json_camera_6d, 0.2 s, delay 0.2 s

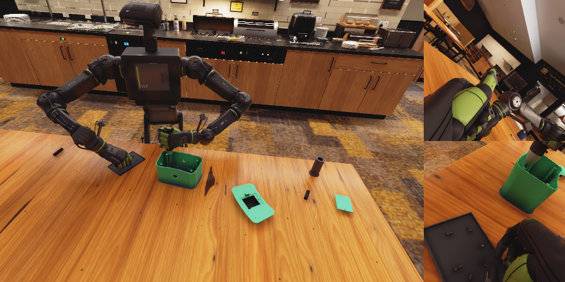R -420 110 1035, -9 67 74, 99 11 2, 1, tips 18 35 106, 18 59 107, 7 43 74, -10 40 66, -21 39 60. L -238 -44 959, -94 -29 19, 31 -42 85, 0, tips 54 -100 78, 22 -41 76, 5 -36 73, -11 -33 71, -28 -43 77. Base. Camera 748, 5 -80 -59
{"right": {"position": [-0.420, 0.110, 1.035], "rotation": [0.068, -0.734, 0.676, 0.994, 0.109, 0.018], "gripper": 0.001, "thumb": [0.018, 0.035, 0.106], "index": [0.018, 0.059, 0.107], "middle": [0.007, 0.043, 0.074], "ring": [-0.010, 0.040, 0.066], "little": [-0.021, 0.039, 0.060]}, "left": {"position": [-0.238, -0.044, 0.959], "rotation": [0.168, -0.860, -0.482, 0.306, -0.419, 0.855], "gripper": 0.000, "thumb": [0.054, -0.100, 0.078], "index": [0.022, -0.041, 0.076], "middle": [0.005, -0.036, 0.073], "ring": [-0.011, -0.033, 0.071], "little": [-0.028, -0.043, 0.077]}, "base": [0.000, 0.000, 0.000]}

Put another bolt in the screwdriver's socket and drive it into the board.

{"right": {"position": [-0.421, 0.112, 1.036], "rotation": [0.066, -0.731, 0.679, 0.994, 0.107, 0.019], "gripper": 0.002, "thumb": [0.018, 0.035, 0.106], "index": [0.018, 0.059, 0.107], "middle": [0.006, 0.043, 0.073], "ring": [-0.010, 0.040, 0.065], "little": [-0.021, 0.039, 0.060]}, "left": {"position": [-0.238, -0.040, 0.962], "rotation": [0.182, -0.850, -0.494, 0.304, -0.428, 0.851], "gripper": 0.000, "thumb": [0.055, -0.100, 0.078], "index": [0.022, -0.042, 0.073], "middle": [0.005, -0.038, 0.069], "ring": [-0.011, -0.034, 0.069], "little": [-0.028, -0.043, 0.075]}, "base": [0.000, 0.000, 0.000]}
